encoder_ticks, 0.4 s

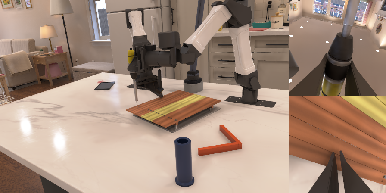R joints 44 -6 133 27 85 108, 264 -22 56, 25 36 -90, 84 38 39, 8. L joints 32 13 119 -42 33 0, 380 -69 202, 2 -100 1, 100 2 1, 31. Camera 1110 585 411, -73 -60 -32, -61 79 -10
2554,1979,3566,2355,3018,3281,8,2413,2191,3405,1567,2423,2048,31

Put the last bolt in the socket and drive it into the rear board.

2554,1979,3566,2355,3018,3281,8,2413,2200,3412,1551,2423,2048,26
